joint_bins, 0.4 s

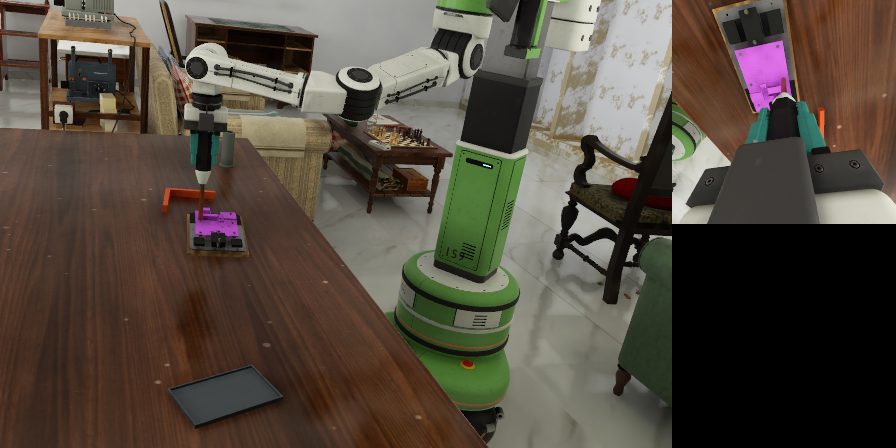R joints 3 74 74 60 -69 -96 -106, 828 -352 180, -1 0 -100, 72 -69 -1, 34. Torso joints 433. Base. Camera 1898 691 629, -79 -49 -36, -56 82 13

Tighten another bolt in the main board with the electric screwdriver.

128 127 128 128 128 128 129 0 128 128 128 128
